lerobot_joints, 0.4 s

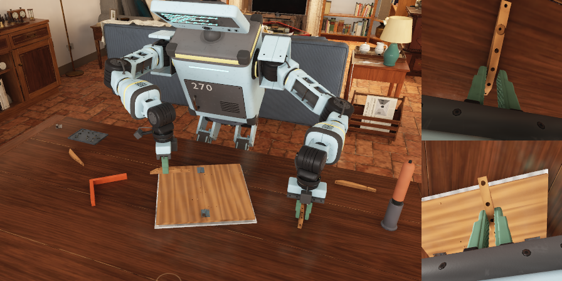R joints 123 9 -102 73 -84 79 129, 566 -13 81, 0 1 -100, -91 -42 -1, 10. L joints 92 56 -63 74 -106 89 -162, 564 465 20, 0 0 -100, -7 100 0, 18. Torso joints 361. Base. Camera 1484 485 784, -82 -29 -50, -34 94 1
{"right_j1.pos": 123.2, "right_j2.pos": 8.8, "right_j3.pos": -102.5, "right_j4.pos": 73.4, "right_j5.pos": -83.7, "right_j6.pos": 79.1, "right_j7.pos": 128.7, "right_grip.pos": 9, "left_j1.pos": 91.5, "left_j2.pos": 56.1, "left_j3.pos": -62.7, "left_j4.pos": 74.2, "left_j5.pos": -105.9, "left_j6.pos": 88.8, "left_j7.pos": -161.7, "left_grip.pos": 16, "t1.pos": 361.4, "forward.pos": 0.0, "left.pos": 0.0, "turn_left.pos": 0.0}

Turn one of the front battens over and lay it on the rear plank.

{"right_j1.pos": 123.3, "right_j2.pos": 8.8, "right_j3.pos": -102.5, "right_j4.pos": 73.5, "right_j5.pos": -83.7, "right_j6.pos": 79.1, "right_j7.pos": 128.8, "right_grip.pos": 0, "left_j1.pos": 92.1, "left_j2.pos": 56.2, "left_j3.pos": -62.6, "left_j4.pos": 74.9, "left_j5.pos": -105.7, "left_j6.pos": 89.6, "left_j7.pos": -161.0, "left_grip.pos": 27, "t1.pos": 361.4, "forward.pos": -0.1, "left.pos": 0.0, "turn_left.pos": 0.0}
